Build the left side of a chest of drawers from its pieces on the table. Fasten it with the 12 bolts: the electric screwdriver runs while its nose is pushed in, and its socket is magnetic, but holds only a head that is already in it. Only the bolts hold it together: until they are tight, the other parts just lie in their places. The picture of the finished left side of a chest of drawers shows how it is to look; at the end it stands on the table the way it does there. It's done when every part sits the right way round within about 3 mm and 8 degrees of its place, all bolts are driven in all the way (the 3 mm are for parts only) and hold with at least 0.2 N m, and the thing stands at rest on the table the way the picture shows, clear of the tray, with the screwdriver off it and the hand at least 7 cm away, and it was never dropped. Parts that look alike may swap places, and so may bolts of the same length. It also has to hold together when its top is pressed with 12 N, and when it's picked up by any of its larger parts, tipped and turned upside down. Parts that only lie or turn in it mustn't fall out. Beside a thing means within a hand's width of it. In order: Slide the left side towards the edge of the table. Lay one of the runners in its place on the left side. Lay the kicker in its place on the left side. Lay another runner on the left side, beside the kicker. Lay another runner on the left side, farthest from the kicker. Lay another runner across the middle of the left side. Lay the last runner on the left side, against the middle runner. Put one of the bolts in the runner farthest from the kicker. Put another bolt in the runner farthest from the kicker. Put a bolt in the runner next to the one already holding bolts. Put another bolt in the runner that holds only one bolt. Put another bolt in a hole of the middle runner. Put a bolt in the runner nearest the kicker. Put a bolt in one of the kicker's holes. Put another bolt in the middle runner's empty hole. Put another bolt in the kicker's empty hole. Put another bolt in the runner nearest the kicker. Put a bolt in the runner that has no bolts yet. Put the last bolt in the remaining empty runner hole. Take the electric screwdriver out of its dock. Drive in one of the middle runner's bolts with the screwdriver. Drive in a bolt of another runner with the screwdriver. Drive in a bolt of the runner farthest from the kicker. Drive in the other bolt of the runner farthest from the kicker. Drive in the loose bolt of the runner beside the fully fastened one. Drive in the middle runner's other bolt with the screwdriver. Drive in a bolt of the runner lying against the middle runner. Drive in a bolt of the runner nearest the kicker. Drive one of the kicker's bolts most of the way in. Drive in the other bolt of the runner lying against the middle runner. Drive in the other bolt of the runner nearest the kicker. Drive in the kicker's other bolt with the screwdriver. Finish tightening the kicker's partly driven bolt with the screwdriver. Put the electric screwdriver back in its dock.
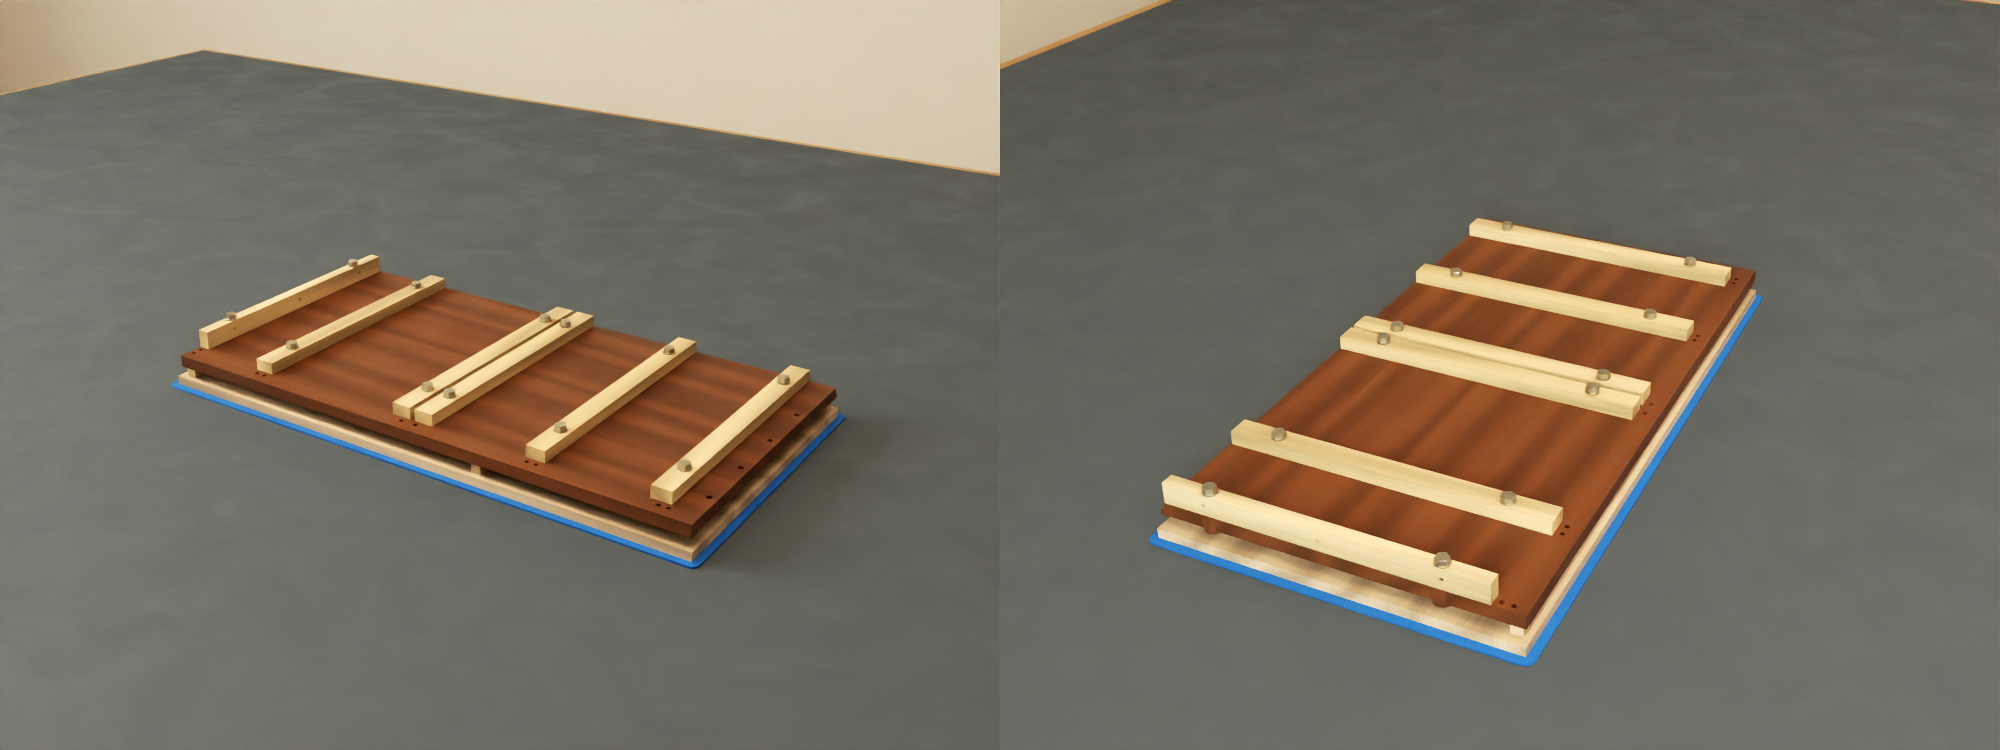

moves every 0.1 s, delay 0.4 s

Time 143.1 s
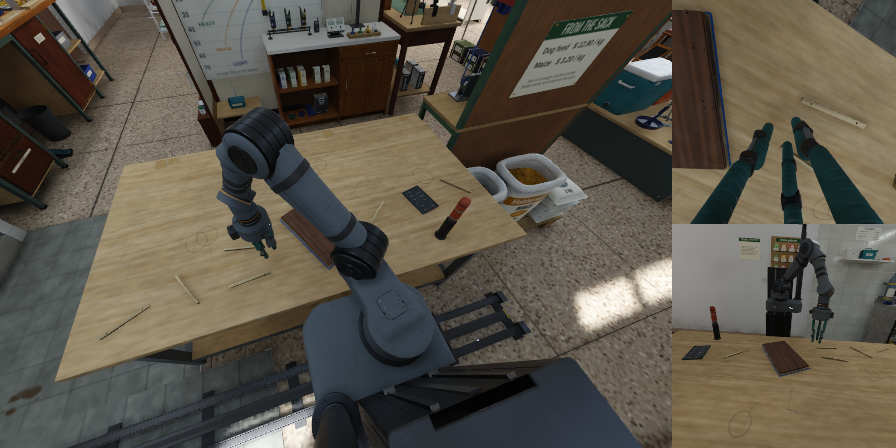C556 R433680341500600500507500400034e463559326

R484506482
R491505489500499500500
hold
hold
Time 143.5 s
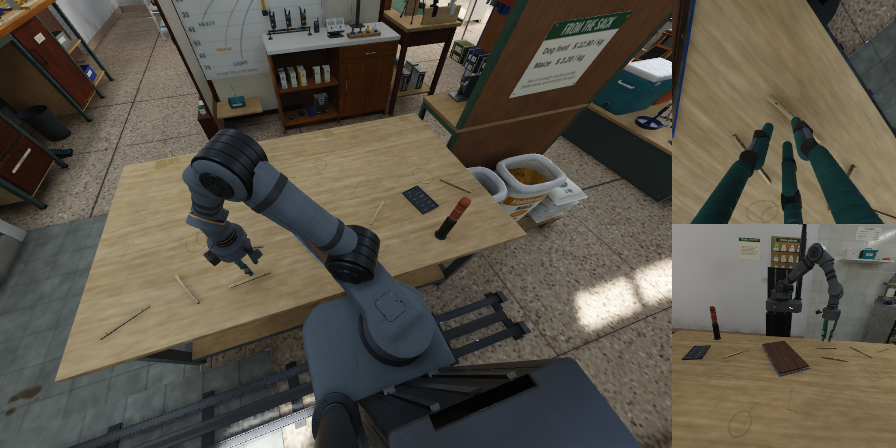C556 R419682326500600500538500407034e454562317

hold
hold
hold
hold
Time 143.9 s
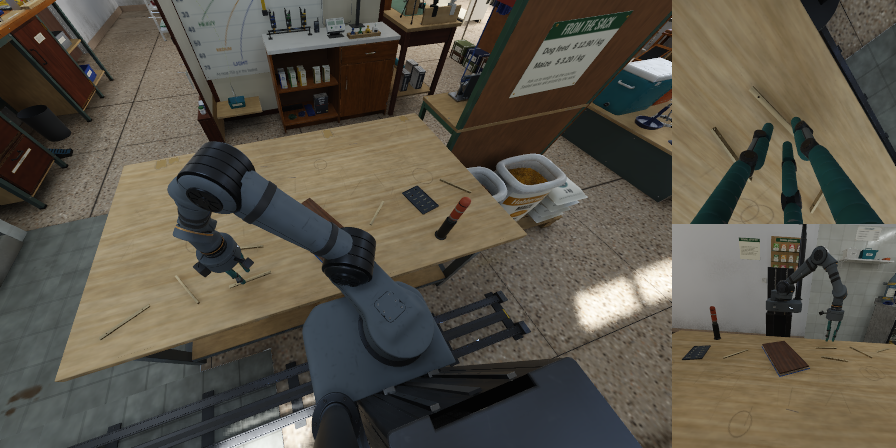C556 R416683323500600500539500408034e452563315

hold
hold
hold
hold
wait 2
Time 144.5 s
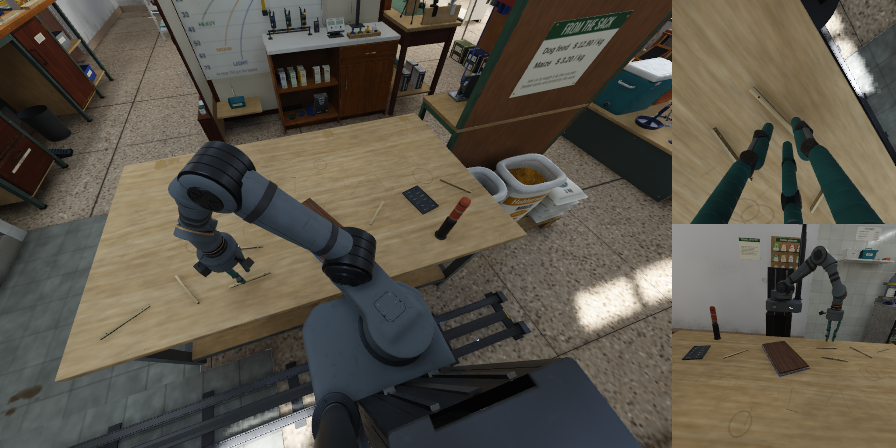C556 R416683323500600500538500408034e452563315

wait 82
R501505502
R502512504
R504520507
R504526508500501501500
R504525506
R503519502
R501511500
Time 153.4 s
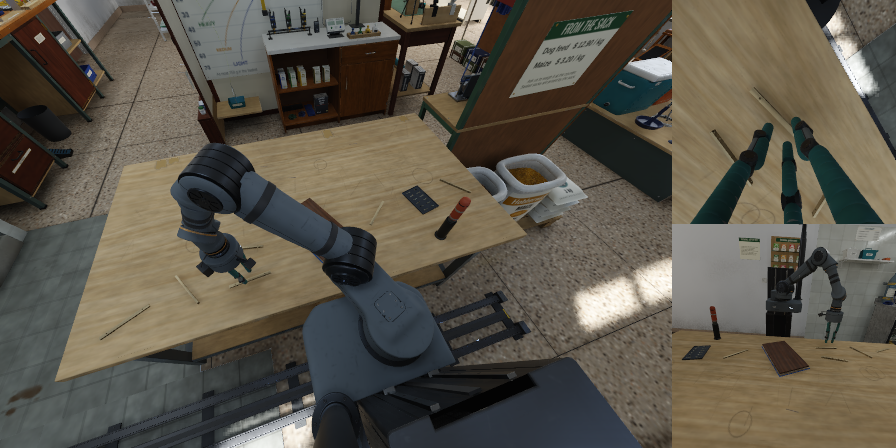C556 R417688324500600500538500408034e450566317

hold
hold
hold
hold
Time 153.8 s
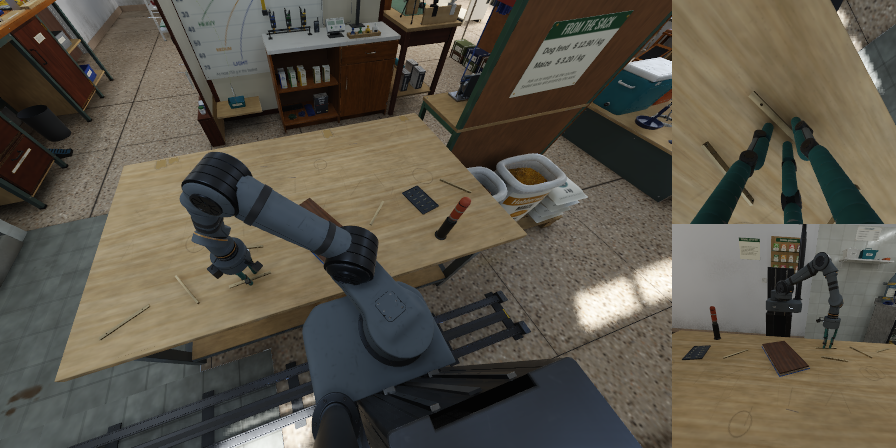C556 R419696326500600500538500407034e447571319

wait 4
R500502500
R500503500
R500504501
R500504501
R500504500
